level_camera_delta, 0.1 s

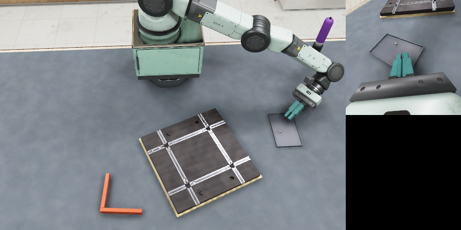R 440 1049 750, -66 50 -56, -65 -1 76, 5. Camera 1071, 0 81 58, 100 0 0

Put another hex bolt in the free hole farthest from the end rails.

R501494500500500500502
